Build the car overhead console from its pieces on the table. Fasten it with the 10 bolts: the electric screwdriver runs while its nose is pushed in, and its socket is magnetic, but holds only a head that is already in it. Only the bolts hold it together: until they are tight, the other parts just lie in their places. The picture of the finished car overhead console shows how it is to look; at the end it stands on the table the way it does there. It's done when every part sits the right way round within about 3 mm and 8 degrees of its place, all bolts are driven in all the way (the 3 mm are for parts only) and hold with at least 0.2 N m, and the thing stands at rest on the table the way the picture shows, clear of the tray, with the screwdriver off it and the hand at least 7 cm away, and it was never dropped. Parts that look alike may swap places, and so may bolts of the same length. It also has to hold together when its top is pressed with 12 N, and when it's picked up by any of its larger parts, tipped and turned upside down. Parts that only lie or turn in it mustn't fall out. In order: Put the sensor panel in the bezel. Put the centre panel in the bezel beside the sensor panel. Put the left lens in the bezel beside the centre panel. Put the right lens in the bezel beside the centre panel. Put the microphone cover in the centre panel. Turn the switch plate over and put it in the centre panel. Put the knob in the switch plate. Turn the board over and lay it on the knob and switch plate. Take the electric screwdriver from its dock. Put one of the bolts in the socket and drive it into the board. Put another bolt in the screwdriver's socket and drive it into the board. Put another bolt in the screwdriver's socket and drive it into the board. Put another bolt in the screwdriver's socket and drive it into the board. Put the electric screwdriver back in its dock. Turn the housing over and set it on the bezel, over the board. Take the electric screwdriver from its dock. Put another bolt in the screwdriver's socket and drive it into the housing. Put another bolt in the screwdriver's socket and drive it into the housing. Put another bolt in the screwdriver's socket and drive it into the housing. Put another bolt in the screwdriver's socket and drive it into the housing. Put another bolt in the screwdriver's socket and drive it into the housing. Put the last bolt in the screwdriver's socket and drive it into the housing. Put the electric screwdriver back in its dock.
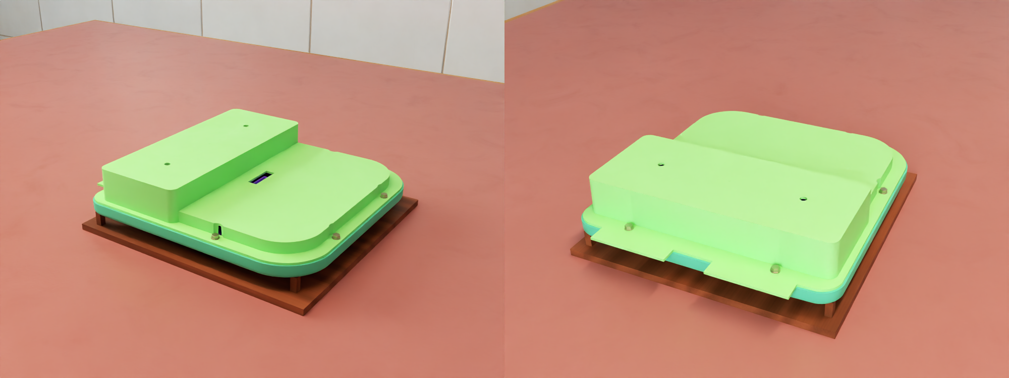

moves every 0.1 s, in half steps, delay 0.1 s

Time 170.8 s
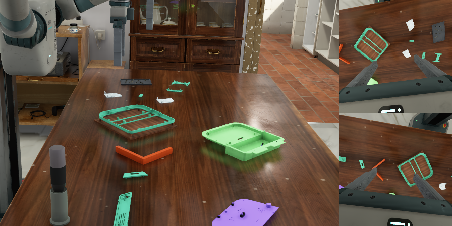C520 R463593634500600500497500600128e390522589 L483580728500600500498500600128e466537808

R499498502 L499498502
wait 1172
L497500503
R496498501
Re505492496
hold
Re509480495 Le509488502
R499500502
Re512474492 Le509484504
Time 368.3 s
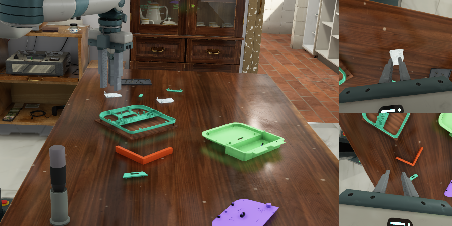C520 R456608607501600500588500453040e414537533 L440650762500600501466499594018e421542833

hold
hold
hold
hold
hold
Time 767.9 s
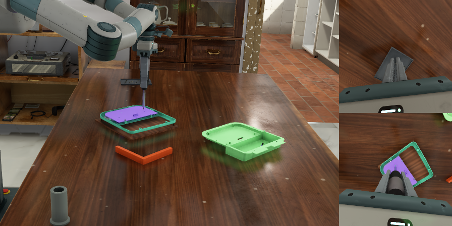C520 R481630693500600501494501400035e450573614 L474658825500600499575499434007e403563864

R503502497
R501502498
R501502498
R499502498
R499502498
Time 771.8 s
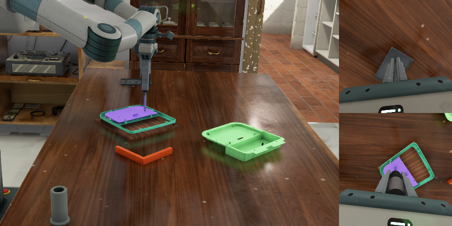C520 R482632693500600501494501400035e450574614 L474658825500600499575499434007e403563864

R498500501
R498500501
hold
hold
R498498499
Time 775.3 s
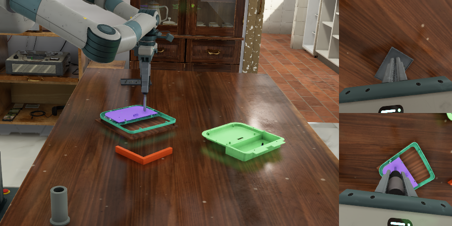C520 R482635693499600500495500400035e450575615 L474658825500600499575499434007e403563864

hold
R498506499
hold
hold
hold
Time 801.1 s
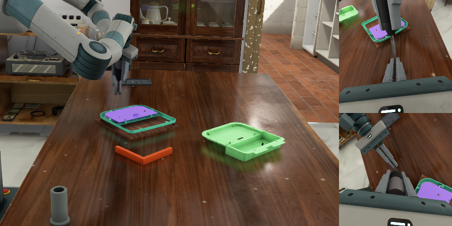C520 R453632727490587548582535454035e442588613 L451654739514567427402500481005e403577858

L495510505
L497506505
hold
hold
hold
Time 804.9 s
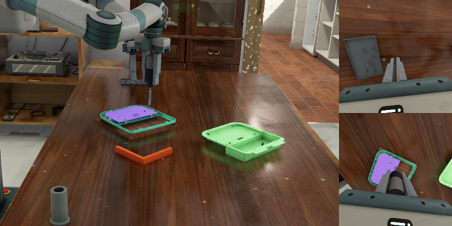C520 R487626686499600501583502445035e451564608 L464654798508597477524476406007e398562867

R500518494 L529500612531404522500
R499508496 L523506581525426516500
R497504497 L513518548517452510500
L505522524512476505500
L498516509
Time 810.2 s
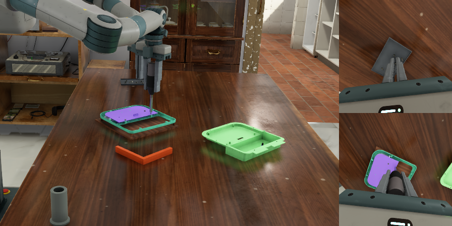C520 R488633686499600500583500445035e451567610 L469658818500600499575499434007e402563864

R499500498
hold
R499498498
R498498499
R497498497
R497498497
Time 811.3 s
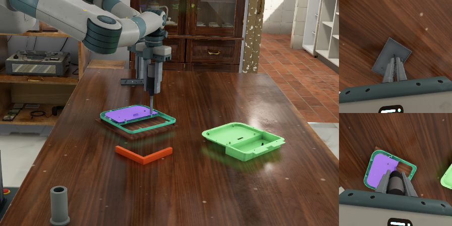C520 R488634686500600500583500445035e451567610 L469658818500600499575499434007e402563864

hold
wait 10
R498498499
R498502499
R498506499
R498512499
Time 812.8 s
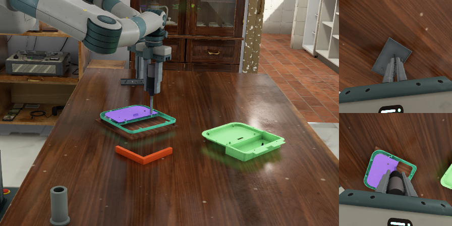C520 R488634686500600500583500445035e451567610 L469658818500600499575499434007e402563864

hold
hold
hold
hold
hold
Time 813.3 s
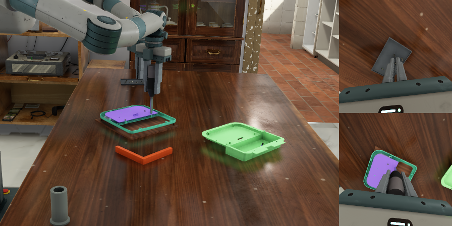C520 R488634686499600500583500445035e451568610 L469658818500600499575499434007e402563864

R498508499
hold
hold
hold
hold
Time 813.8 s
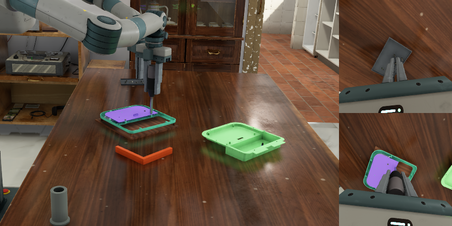C520 R488635686499600499583500445035e451568610 L469658818500600499575499434007e402563864

R496508499
hold
hold
R498508499
hold
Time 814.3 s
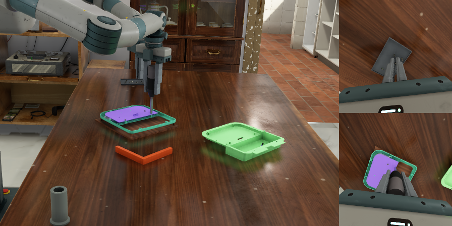C520 R488635686500600499583500445035e451568610 L469658818500600499575499434007e402563864

R498508499
hold
R498508499
hold
R498508499
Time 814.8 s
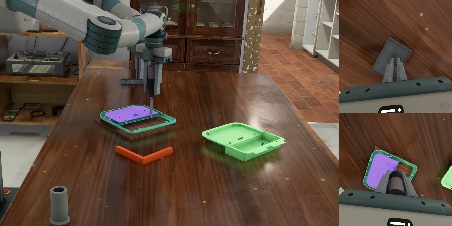C520 R488635686499600499583500445035e451568610 L469658818500600499575499434007e402563864

hold
hold
R498508499
hold
hold
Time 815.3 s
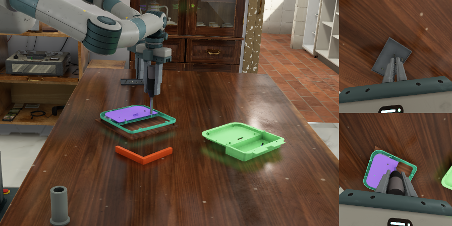C520 R488635686499600499583500445035e451568610 L469658818500600499575499434007e402563864

R498508499
hold
hold
hold
R498508499
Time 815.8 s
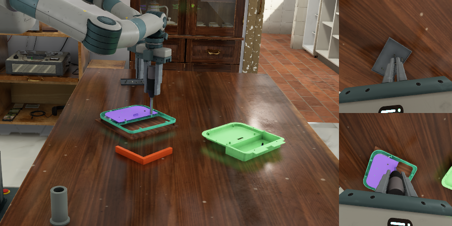C520 R488635686499600499583500445035e451568611 L469658818500600499575499434007e402563864

hold
hold
hold
hold
R498508499
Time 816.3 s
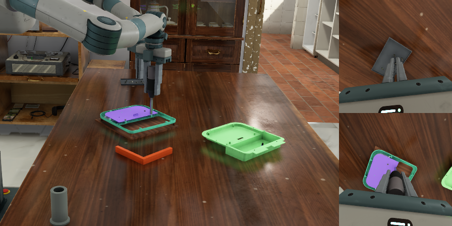C520 R488635686499600499584500446035e451568610 L469658818500600499575499434007e402563864

hold
hold
hold
Re494520502
hold
hold
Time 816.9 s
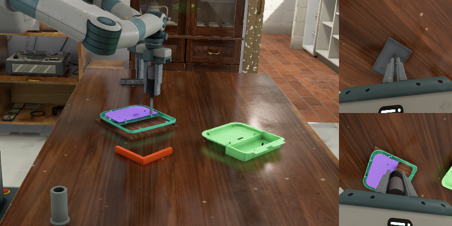C520 R488636686499600499583500445035e451569611 L469658818500600499575499434007e402563864

hold
hold
hold
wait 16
R498504499 L498502499500504500500
R498498499 L498512501500510500500
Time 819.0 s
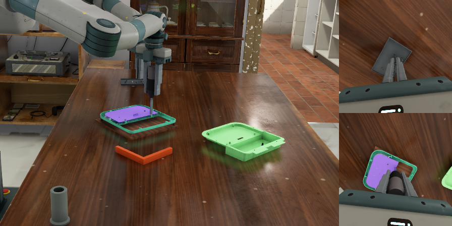C520 R488636686499600499583500445035e450570611 L469658818500600499575499434007e402563864

R498496494506500500500 L499520502500514500500
R499496488515500502500 L499522502502512499500
R501500481524500504500 L496520501
R500502477531500506500 L498514501
R501506475533500507500 L498510501500502500500
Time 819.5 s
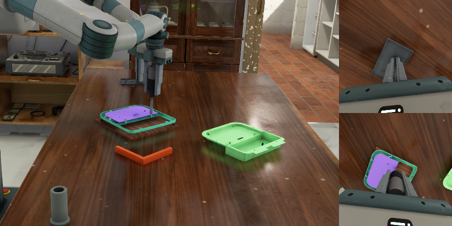C520 R488635684498600508583506445035e448570607 L469662818500600499570499429007e402564864

R501506475535500507500
R502506477535502507500 L500502500
R504508476535502505500
R504508476533500505500 L499500498500500500503
R502508479530500504500 L499500498500500500503
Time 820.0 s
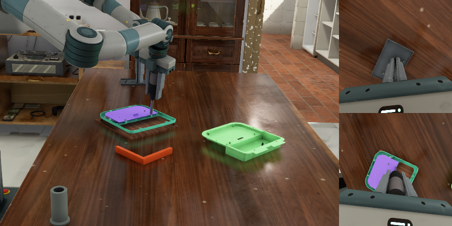C520 R489636679493594533582524449035e439574594 L469663819500600499570499428007e402565863

R503504481524500504500 L499500498500500500497
R501500487 L500500500500500500496
R499486490 L500500500500500500497
R501464489 L498500501
R490446501 L498490501
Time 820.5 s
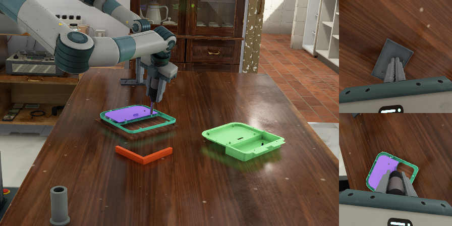C520 R490636676490589544582533452035e434577589 L469663818500600499570500428002e403565863

R468442528 L498472499499502498500
R442450562502500499500 L495460483495514495500
R427466589502500501500 L486460450487540491500
R421482603504500501500 L477474417477570486500
R420492607 L472486385469592479500e487500506
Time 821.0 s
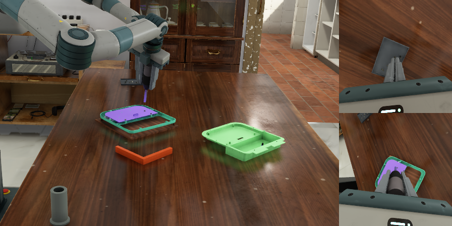C520 R482626686491589545582532452035e435574589 L468658814503600495560495420002e401563865

R420496607504500501500 L467494368466602474500
R418498608504500501500 L463494361465606470500
R418498606504500501500 L459494362467606464500
R416494607504500501500 L460494366467604457500
R422494601504500501500 L462492365468602451500e496522495
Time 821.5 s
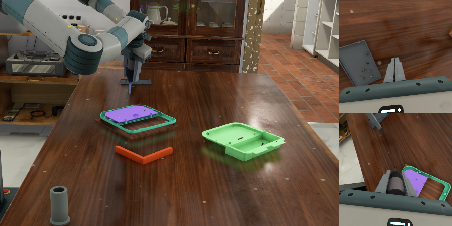C520 R465627708491588547581534453035e439580598 L462656788509594468489470405002e398565866

R434504589504500501500 L466486362470600444500
R452516572 L467482360470598438500
R470528550 L469484359473594433500
R484528531 L471488367472586431500
R492522515 L472492379475578434500e520536474
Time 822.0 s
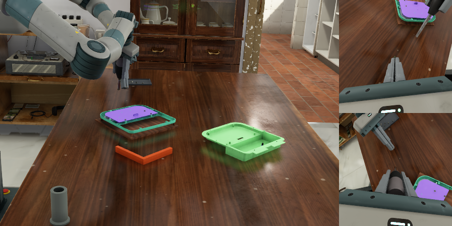C520 R454629724490587549581535454035e442586610 L456654760514580442420475446002e398570864

R497512505 L478496398479562446500
L487504423485540463500
L493510446492522479500
R497498497 L495512468
L495508483499504496500
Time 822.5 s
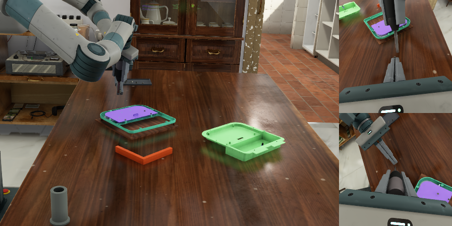C520 R454632726490587549581535454035e441589612 L453655742514568428402499479002e402577859

L495504491
L496500493
hold
hold
L497498497
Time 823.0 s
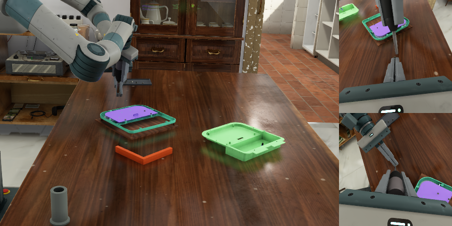C520 R453632726490587549581535454035e441589612 L453656740514567428402499480002e403579857

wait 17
L492496494
L488494487
L487492485
L492490486
L493490491
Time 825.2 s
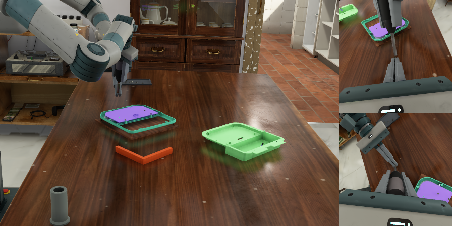C520 R453632726490587549581535454035e441589612 L451655739514567428402499480002e403579857

L493492491
L496494495
L501494498
L501494502
L497494503
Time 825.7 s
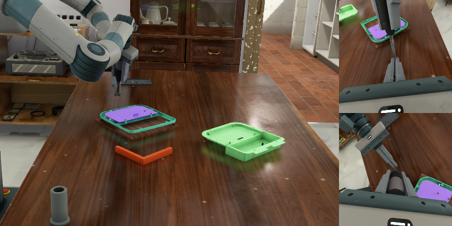C520 R453632726490587549581536454035e441589612 L451654738514568428402499480002e403580857

L496496499499500498500
L496498495
L499498496
L501498498
L500496500
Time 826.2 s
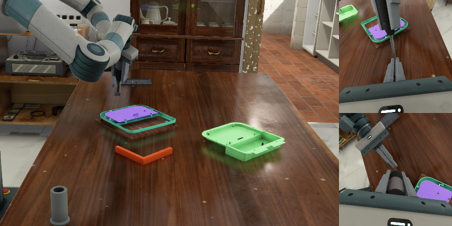C520 R453632726490587549581536454035e441589611 L451654738515568428402500480002e403580857

L496494501
R498498499498514509500 L494494500
R499498496495534518500 L495496497
R499500496493550527500
R499500498492556529500
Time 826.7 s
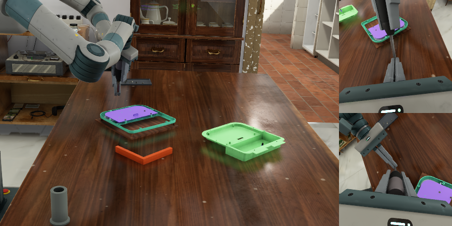C520 R453632726489586549576539448035e441589611 L451654738515568428402500480002e402580857

R499500498492558531500
R499500498492558531500
R499500498492558531500
R499498496494558531500
R501498496494558531500e495510504
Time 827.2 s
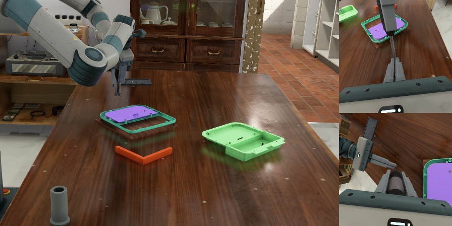C520 R453632726490587549539549422035e439593613 L451654738515568428402500480002e402580857

R501498496492558531500
R501498496492558529500
R501498496492556529500
R499498496494536516500
R499498496499508502500 L498496499
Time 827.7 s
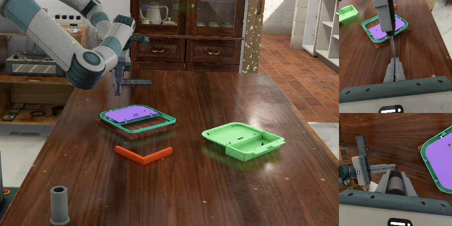C520 R454632726490586549493549413035e437596614 L451654738515567428402500480001e402580857

R499496496500492492500
hold
hold
hold
hold
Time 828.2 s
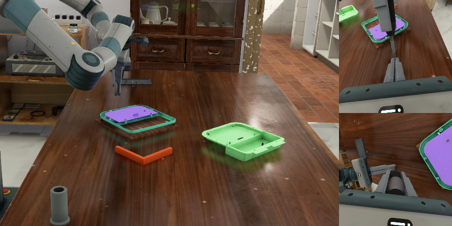C520 R454632725490586549490549413035e437596613 L451654738515567428402500480001e402580857

hold
hold
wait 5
L498498499500500500514
L498498499500500500507
hold
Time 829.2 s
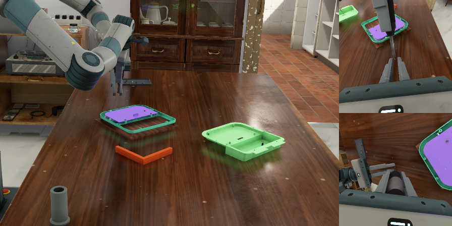C520 R454632725491587549490548413035e437596613 L451654738515567428402500480015e402580857

hold
L498500499
L498502501
L499506502
L497508505
L497512505
